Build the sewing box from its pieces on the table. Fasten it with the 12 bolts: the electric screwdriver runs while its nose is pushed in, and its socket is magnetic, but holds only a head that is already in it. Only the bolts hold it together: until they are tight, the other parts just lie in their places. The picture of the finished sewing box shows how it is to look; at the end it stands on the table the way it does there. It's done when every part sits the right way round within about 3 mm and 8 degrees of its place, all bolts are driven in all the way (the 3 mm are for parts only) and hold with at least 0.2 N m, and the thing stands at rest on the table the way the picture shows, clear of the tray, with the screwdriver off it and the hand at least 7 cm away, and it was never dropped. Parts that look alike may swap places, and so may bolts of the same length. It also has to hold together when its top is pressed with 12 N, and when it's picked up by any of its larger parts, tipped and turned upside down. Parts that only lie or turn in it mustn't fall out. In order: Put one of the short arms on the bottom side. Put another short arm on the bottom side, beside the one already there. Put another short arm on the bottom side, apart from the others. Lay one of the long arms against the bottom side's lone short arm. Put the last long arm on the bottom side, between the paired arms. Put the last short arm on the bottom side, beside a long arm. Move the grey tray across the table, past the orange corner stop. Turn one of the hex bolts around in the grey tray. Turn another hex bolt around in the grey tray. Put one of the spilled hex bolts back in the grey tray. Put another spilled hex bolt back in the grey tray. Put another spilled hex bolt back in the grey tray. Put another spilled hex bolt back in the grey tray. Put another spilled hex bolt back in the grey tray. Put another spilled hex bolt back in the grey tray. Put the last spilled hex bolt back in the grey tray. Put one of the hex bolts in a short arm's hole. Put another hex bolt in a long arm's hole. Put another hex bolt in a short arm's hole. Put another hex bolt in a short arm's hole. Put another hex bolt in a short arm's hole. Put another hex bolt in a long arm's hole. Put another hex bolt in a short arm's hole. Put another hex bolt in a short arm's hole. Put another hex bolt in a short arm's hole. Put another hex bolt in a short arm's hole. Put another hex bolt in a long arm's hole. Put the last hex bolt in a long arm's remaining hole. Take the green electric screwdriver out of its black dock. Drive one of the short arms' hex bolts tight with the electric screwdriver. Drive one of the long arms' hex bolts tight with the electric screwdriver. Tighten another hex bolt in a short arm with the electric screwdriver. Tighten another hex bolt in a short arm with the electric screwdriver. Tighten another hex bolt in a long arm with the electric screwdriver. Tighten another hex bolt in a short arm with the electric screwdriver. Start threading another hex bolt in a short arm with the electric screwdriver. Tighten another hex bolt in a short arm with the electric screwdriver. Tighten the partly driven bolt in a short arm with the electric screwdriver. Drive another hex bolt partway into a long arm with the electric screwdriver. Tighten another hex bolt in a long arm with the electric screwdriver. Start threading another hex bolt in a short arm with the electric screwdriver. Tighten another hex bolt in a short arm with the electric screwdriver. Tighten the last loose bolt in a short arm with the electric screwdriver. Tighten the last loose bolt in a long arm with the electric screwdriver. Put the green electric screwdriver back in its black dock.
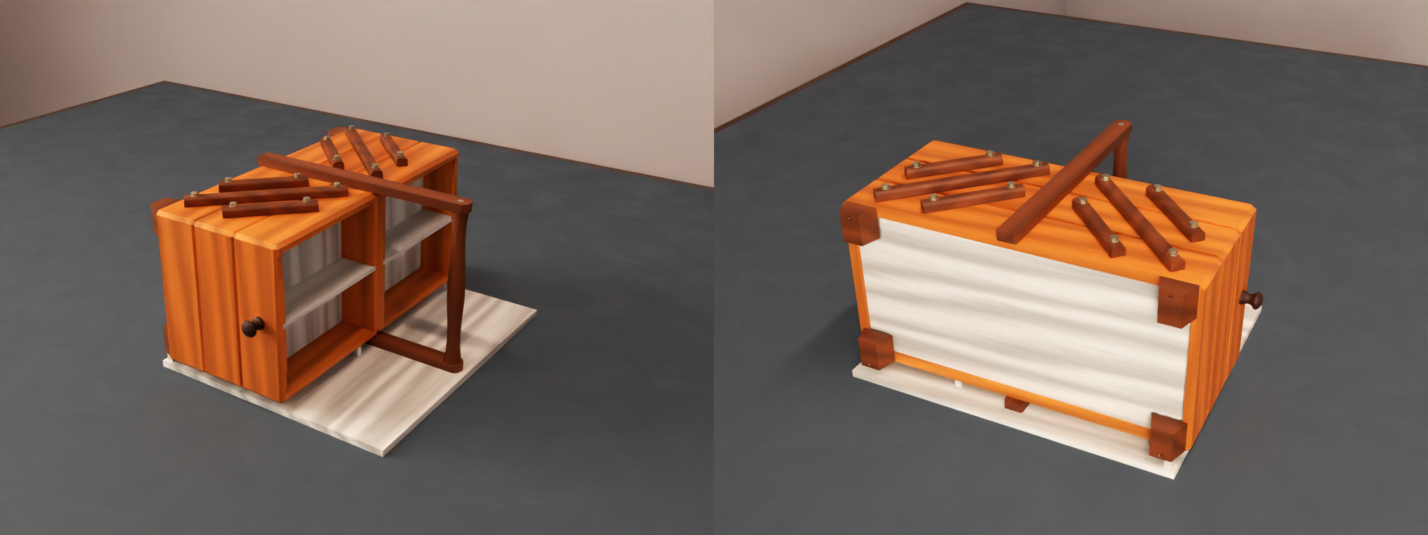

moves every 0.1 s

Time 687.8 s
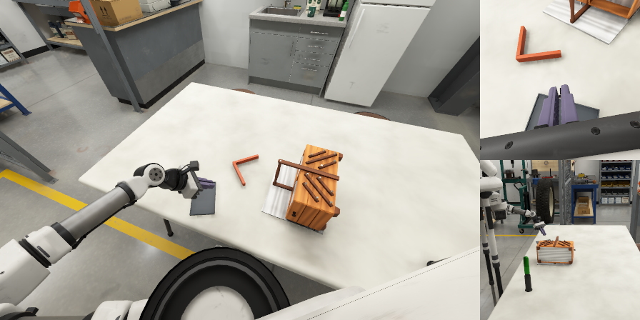C549 R477642347560571536551500414006e407579245 E484549

R525472502495483507500
R527474504495483507500
R529477504494484507500e522426537
R530479503494484506500e520452534
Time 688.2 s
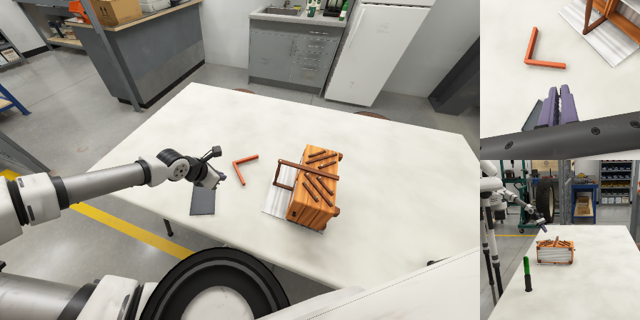C549 R488631348543580542570500428006e412545258 E484549

R531481503493483505500e513479532
R532482504493482505500e508496536
R533483505493482505500e507508543
R534483506493482505500e510512549
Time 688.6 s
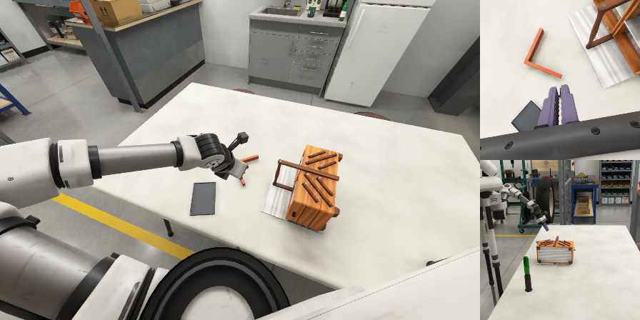C549 R502624350526587542585500447006e417542273 E484549

R534485506492482504500e515514555
R534487506491483504500e521516558
R534489506491483503500e526515558
R535491506491483503500e534506554
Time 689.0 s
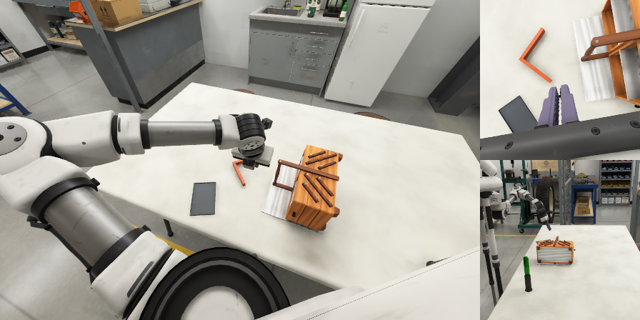C549 R516619352512593536595499470006e425548296 E484549

R535491507491483503500e538503550
R535491507491483502500e539507546
R535492507491483501500
R535493507491483501500
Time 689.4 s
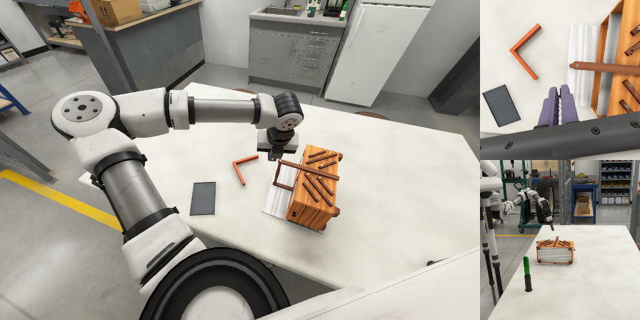C549 R531615355502597525600499494006e441549315 E484549

R535494507491484500500
R535496506491484500500
R535497506491483499500
R537498506491483498500
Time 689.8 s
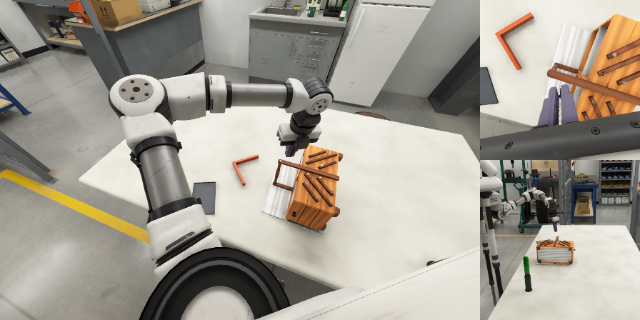C549 R545613358498599511598500518006e458548326 E484549

R537501506492484497500
R536504506493486498500
R533506505494489498500
R528508504496492498500
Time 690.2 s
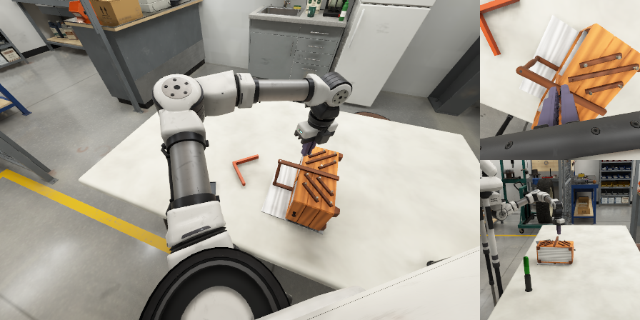C549 R559615360500600501593500536006e472550333 E484549

R520509503498495499500
R513510502
R506508501
R502506500500500499500
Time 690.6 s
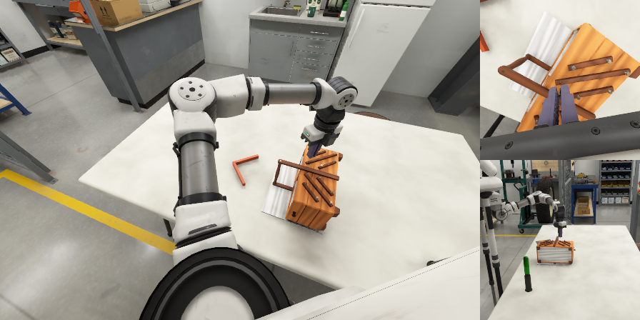C549 R564619361500600500592500539006e478553335 E484549

hold
hold
hold
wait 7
R500503500
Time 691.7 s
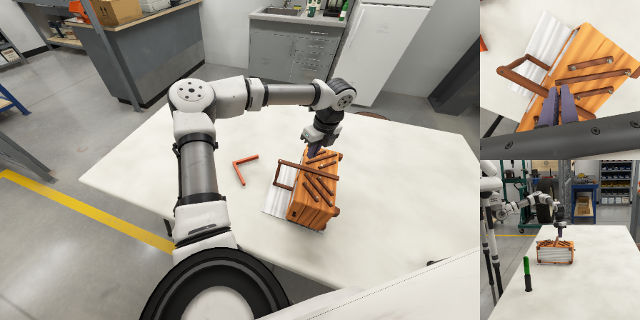C549 R564619361501600500592499539006e478553335 E484549

R499507501
R499509500
R500509500
R500507500
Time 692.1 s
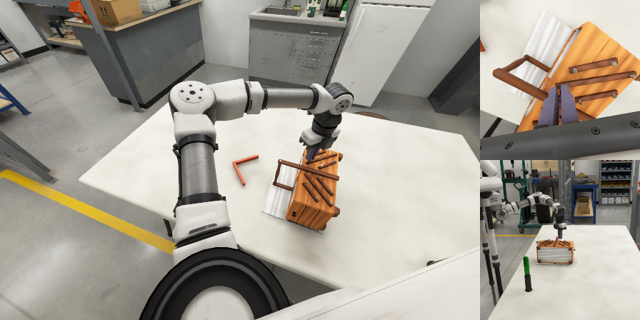C549 R564622361501600500592500539006e477555336 E484549

R500506500
R500504500
R500503500499500500500
R500502501493500497500
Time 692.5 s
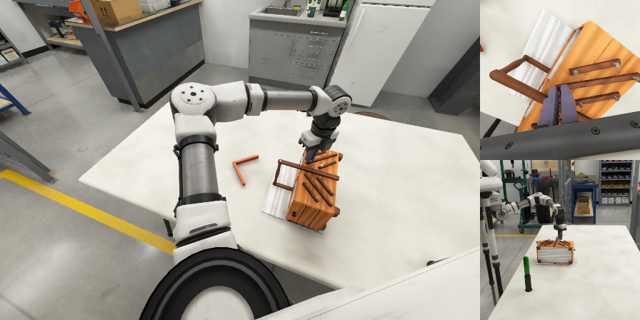C549 R564624361501600499592500539006e477556336 E484549

R500501501487500495500
R499501501484500493500
R500501501484500493500
R499501501484500493500
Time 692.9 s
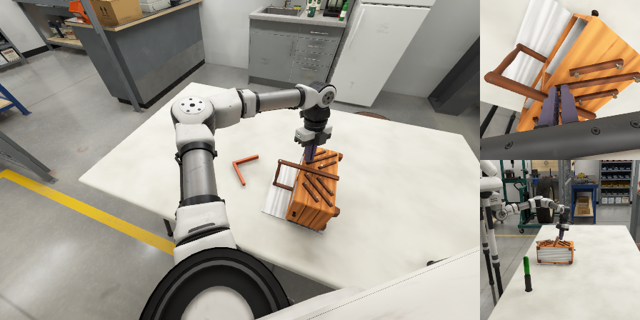C549 R564625361510597477592500539006e476563337 E484549

R499501501484500493500
R499502501484500493500
R499502502485500494500
R499501502490500496500
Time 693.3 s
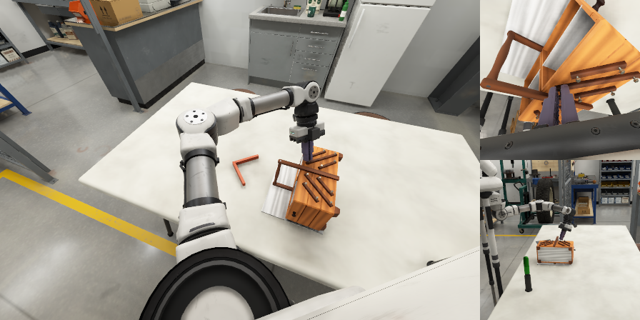C549 R563625362519588456592500539006e476572338 E484549

hold
hold
hold
hold
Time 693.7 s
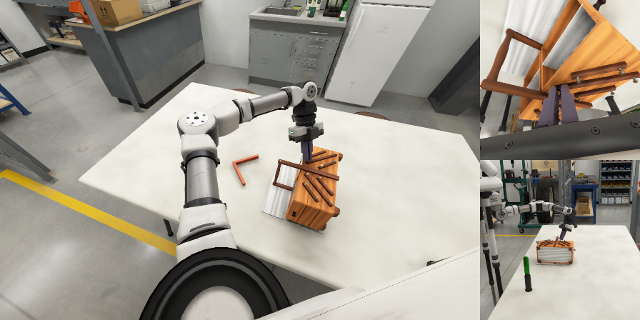C549 R563625362520587455592500539006e477573338 E484549

hold
R501500498
R501501497
R501502496
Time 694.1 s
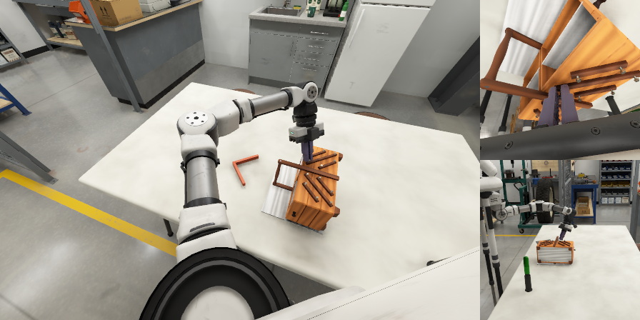C549 R564625361519587455592500539006e477573338 E484549

R501502496
R501502498
R501503500
R501503501
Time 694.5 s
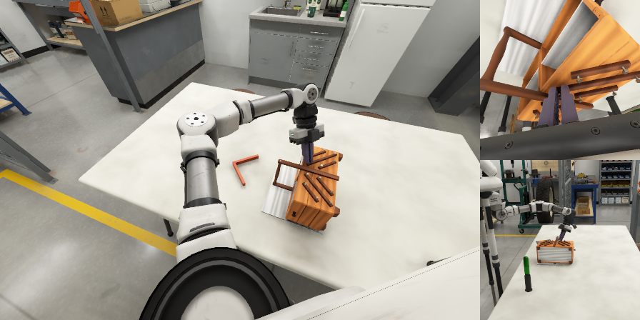C549 R564626360519587455592500539006e476573338 E484549

R501503501
R500503501
R499503500
R498503499
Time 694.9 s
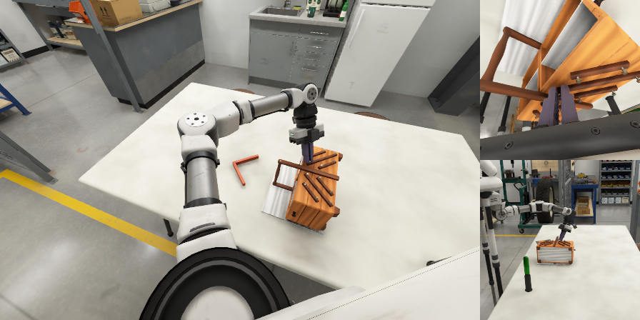C549 R564626361520587455592499539006e477574338 E484549

R499502498
R500503498
R502503499
R502503500
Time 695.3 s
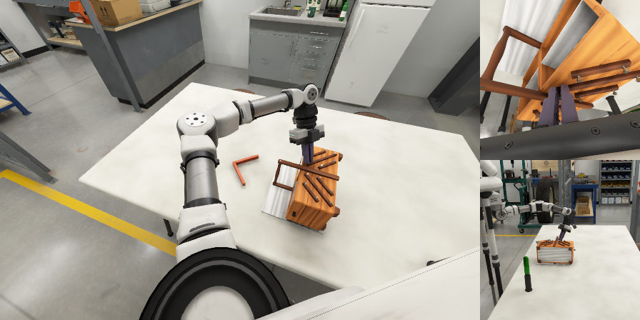C549 R564626360520587455592499539006e476574338 E484549

R502503501
R501502501
R501502502
R500502502
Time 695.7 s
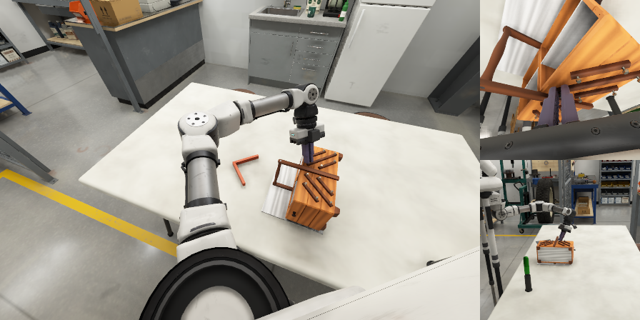C549 R564626360519587455592500539006e477574339 E484549

R500502501
hold
hold
hold
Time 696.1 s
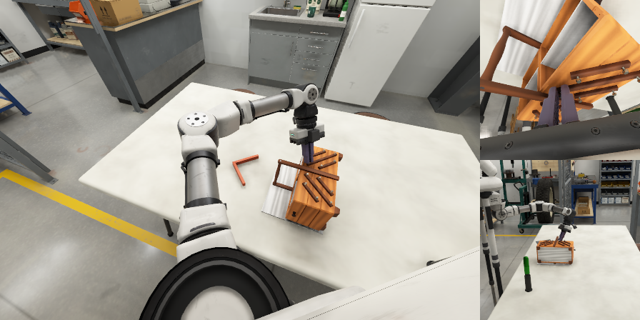C549 R564627360520587455592500539006e477574339 E484549

hold
hold
hold
hold
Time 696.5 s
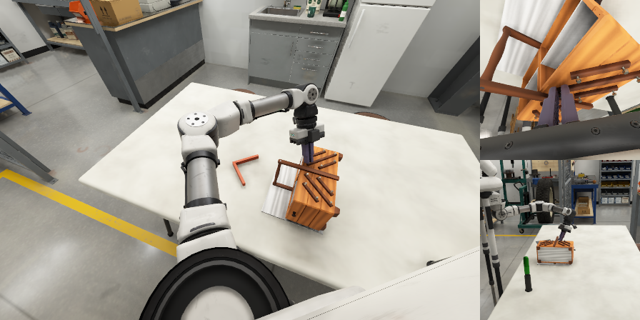C549 R564627360520587455592500539006e477574339 E484549

hold
hold
hold
hold
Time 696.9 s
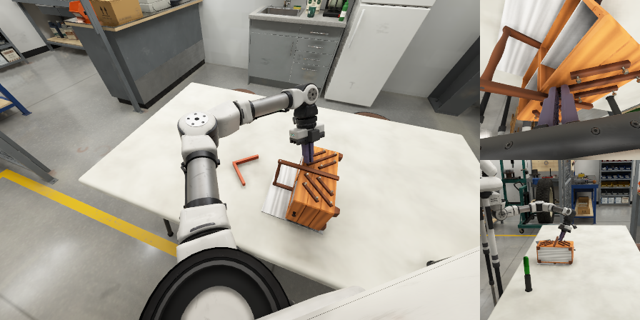C549 R564627360520587455592500539006e477574339 E484549

hold
hold
hold
hold
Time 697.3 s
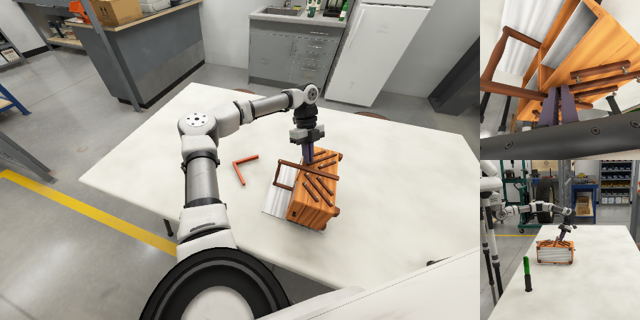C549 R564627360520587455592500539006e477574339 E484549

hold
hold
hold
hold
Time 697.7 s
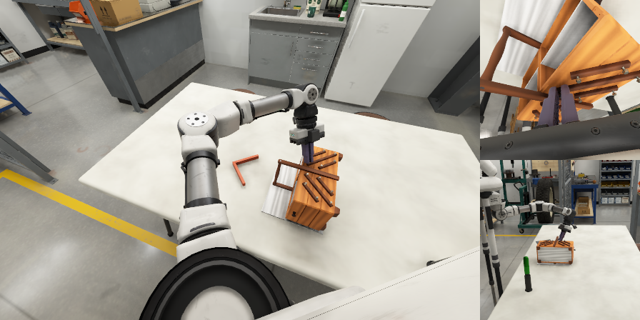C549 R564627360520587455592500539006e477574339 E484549

hold
hold
hold
hold
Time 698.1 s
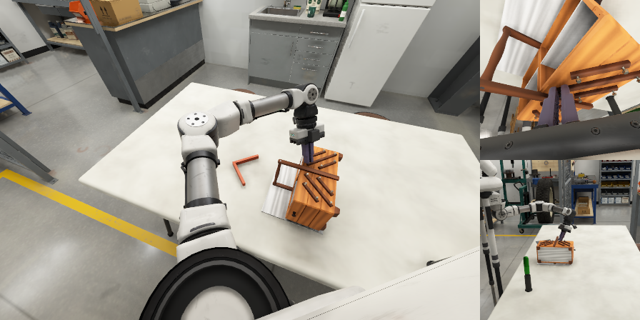C549 R564627360520587455592500539006e477574339 E484549

hold
hold
hold
hold
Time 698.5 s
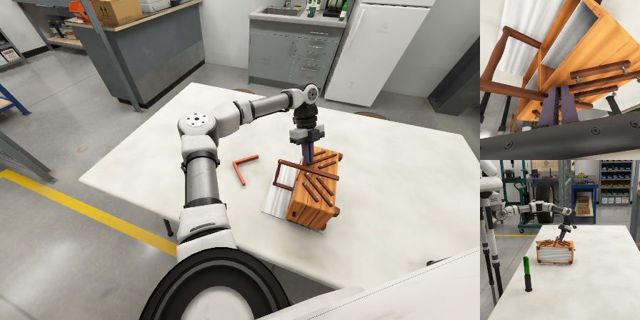C549 R564627360520587455592500539006e477574339 E484549

hold
hold
hold
hold
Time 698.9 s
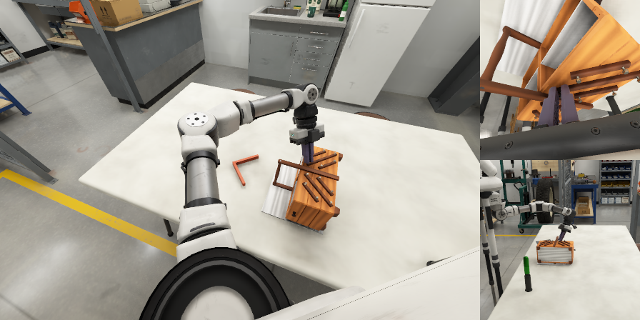C549 R564627360520587455592500539006e477574339 E484549

hold
hold
hold
hold
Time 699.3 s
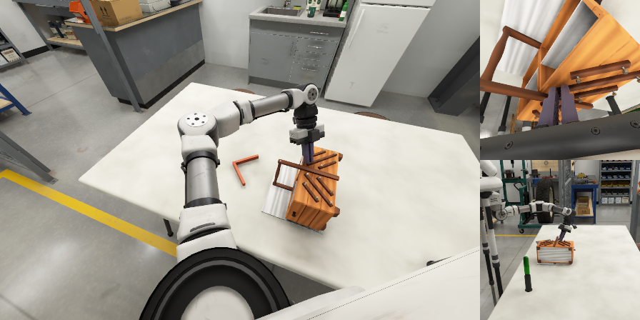C549 R564627360520587455592500539006e477574339 E484549

hold
hold
hold
hold
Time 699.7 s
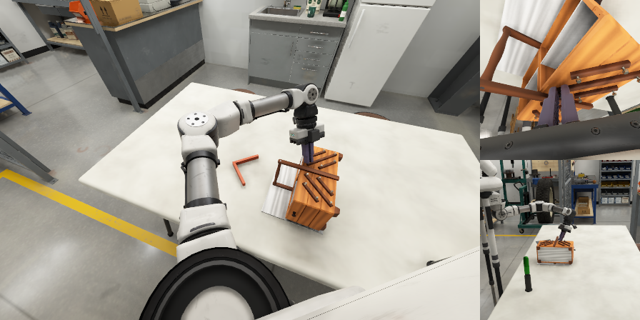C549 R564627360520587455592500539006e477574339 E484549

hold
hold
hold
hold
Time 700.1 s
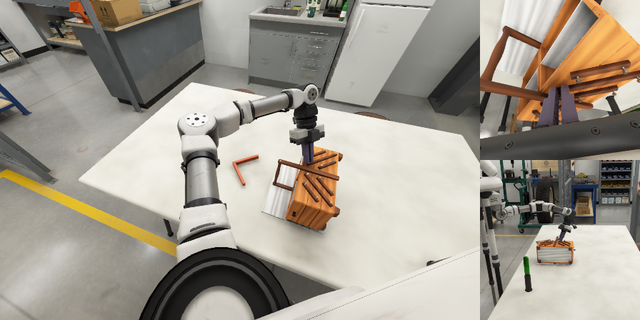C549 R564627360520587455592500539006e477574339 E484549

hold
hold
hold
hold
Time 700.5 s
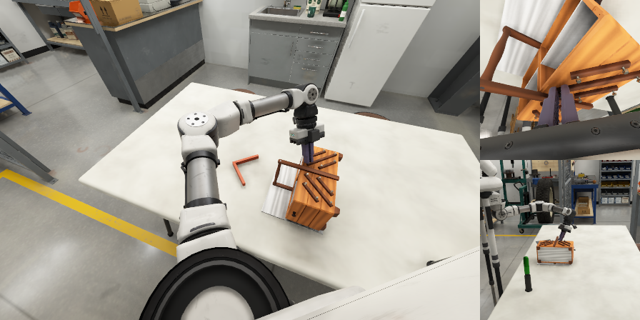C549 R564627360520587455592500539006e477574339 E484549

R500502501500500501505
hold
R500502501501500500500
hold
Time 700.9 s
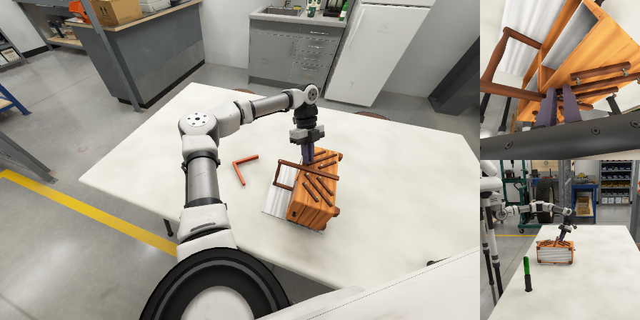C549 R564627361519587455592500539011e477574338 E484549

R500500499
R500497499
R500494500
R500490500
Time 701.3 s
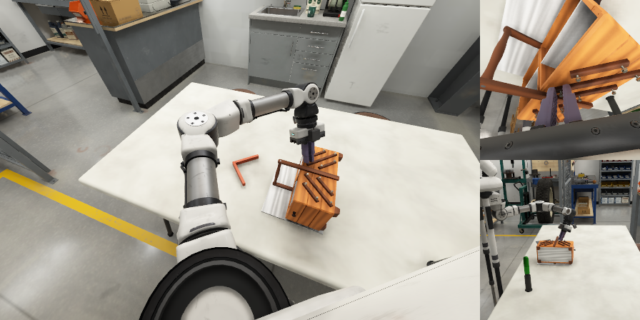C549 R564626360519587455592500539011e477573338 E484549

R500488500502500501500e500496500
R500490500505500503500
R499494500509500504500
R499495500513500505500
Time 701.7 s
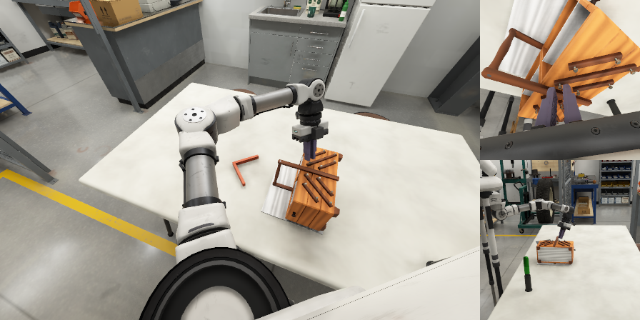C549 R564622360516592463592500539011e476570338 E484549

R499494500515500506500
R500494500516500507500
R500494500516500507500
R500494500514500506500
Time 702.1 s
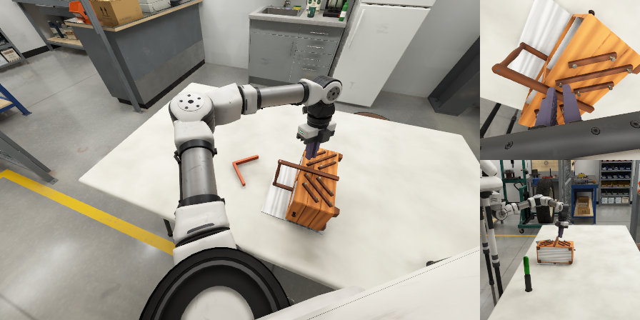C549 R564620360506599485592500539011e476561337 E484549

R500494500512500505500
R500496500510500504500
R500497500508500503500
R500497500505500502500
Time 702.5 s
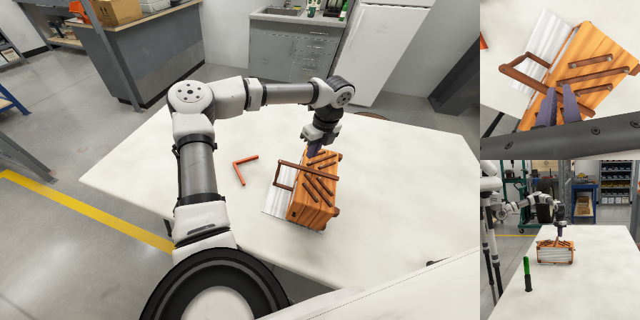C549 R564618360501600498592500539011e477554336 E484549

R500497500503500501500
hold
hold
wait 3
B500500499
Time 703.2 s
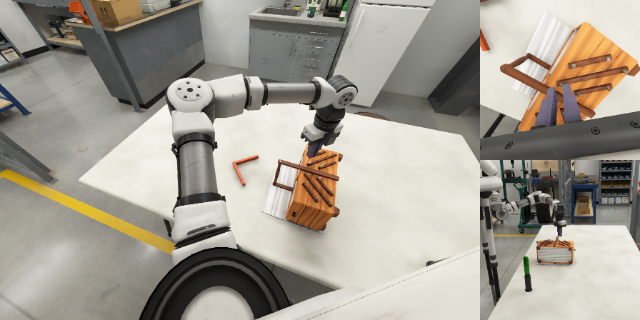C549 R564617360501600500592499539011e477553335 E484549

B500502493
B500505482
B501510468
B502513456
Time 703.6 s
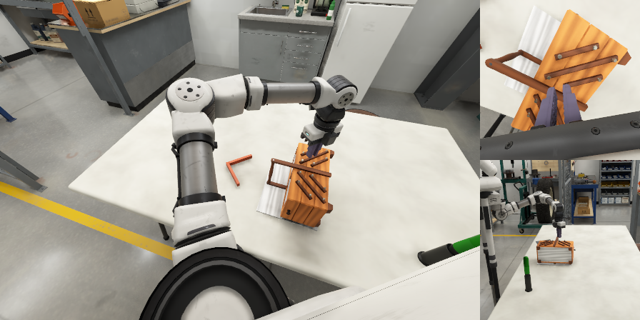C549 R564617360501600500592499539011e477553335 E484549

B502516445
B502518437
R500500500 B502521430
B503522425
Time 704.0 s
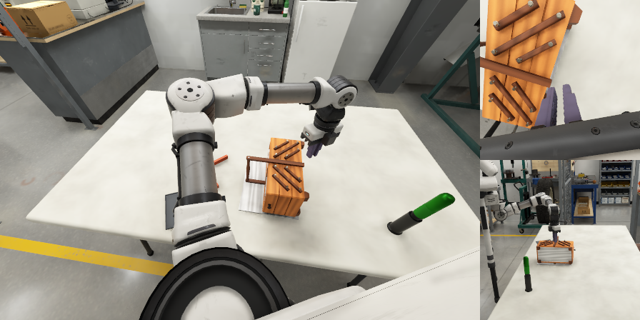C549 R564618360501600500592500539011e474553335 E484549

B503523422
B503522422
B503522425
B503521430
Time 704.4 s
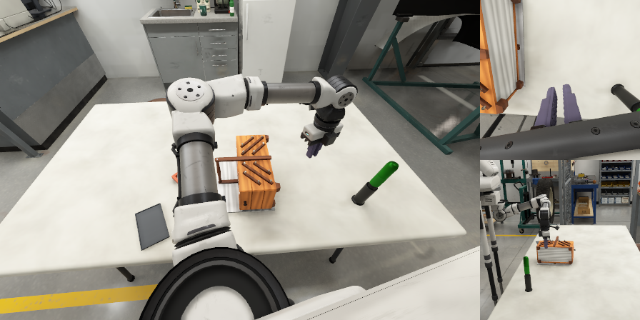C549 R564618360500600500592500539011e474553335 E484549

B502519436
B502516444
B501513455
B501509467
